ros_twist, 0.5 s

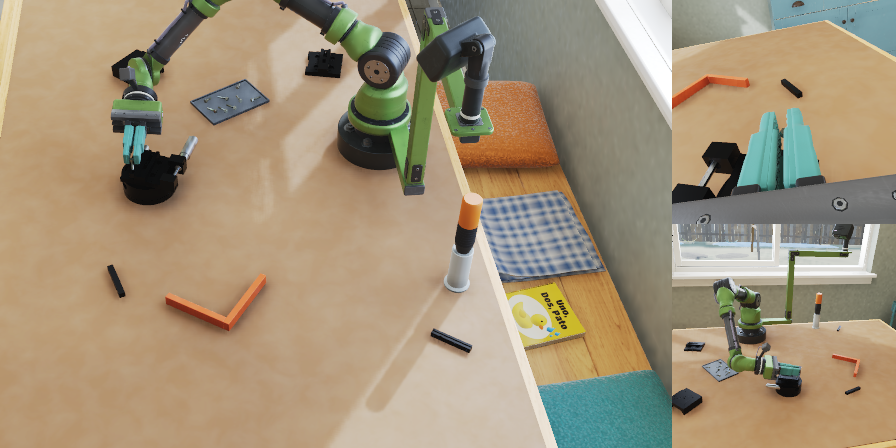R 505 112 103, 12 98 -18, 99 -11 4, 8. Camera 364 1585 1354, -13 -70 -70, -99 14 4

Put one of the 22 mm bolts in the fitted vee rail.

twist: {linear: {x: 0.000, y: 0.000, z: -0.004}, angular: {x: 0.00, y: 0.00, z: 0.00}}
gripper: {position: 0.000}
